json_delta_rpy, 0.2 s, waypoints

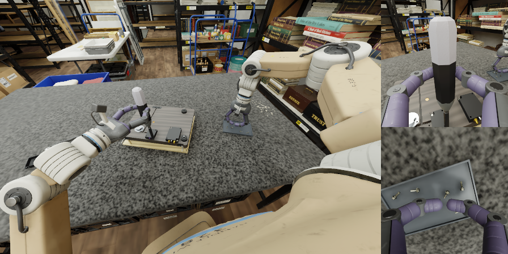R 405 -472 780, -3 8 -100, 87 48 1, 5, tips 0 -11 130, 0 11 131. L 488 -66 985, 57 -81 -9, -82 -58 1, 25, tips 0 21 145, 0 -21 146. Base. Head -29 46. Camera 105 -42 1254, 61 -34 -72, -49 -87 0

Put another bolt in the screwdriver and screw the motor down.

{"right": {"position": {"x": 0.1, "y": -0.1, "z": 0.2}, "rotation": {"roll": -0.1, "pitch": -0.1, "yaw": 0.4}, "thumb": {"thumb_x": 0.0, "thumb_y": 0.0, "thumb_z": -0.1}, "index": {"index_x": 0.0, "index_y": -0.4, "index_z": -0.4}}, "left": {"position": {"x": -0.9, "y": 0.1, "z": 25.3}, "rotation": {"roll": -0.2, "pitch": -0.3, "yaw": 0.0}, "grip": 0.08, "thumb": {"thumb_x": 0.0, "thumb_y": -29.8, "thumb_z": -15.0}, "index": {"index_x": 0.0, "index_y": 43.9, "index_z": -26.0}}}
